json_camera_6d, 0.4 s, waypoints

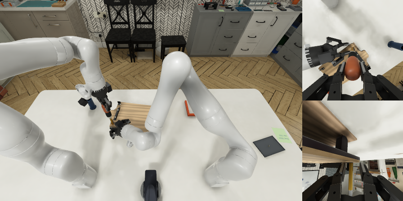R -209 150 800, -63 -4 78, -64 60 -48, 35. L -232 26 692, -1 64 77, -71 -55 45, 34. Camera 1581, 0 -63 -77
{"right": {"position": [-0.209, 0.150, 0.800], "rotation": [0.449, 0.796, 0.407, -0.637, 0.604, -0.478], "gripper": 0.035}, "left": {"position": [-0.232, 0.026, 0.692], "rotation": [-0.705, 0.543, -0.456, -0.709, -0.546, 0.447], "gripper": 0.034}}

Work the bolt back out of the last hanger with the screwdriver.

{"right": {"position": [-0.207, 0.158, 0.810], "rotation": [0.457, 0.802, 0.386, -0.634, 0.597, -0.491], "gripper": 0.034}, "left": {"position": [-0.230, 0.023, 0.690], "rotation": [-0.706, 0.542, -0.456, -0.708, -0.545, 0.448], "gripper": 0.025}}
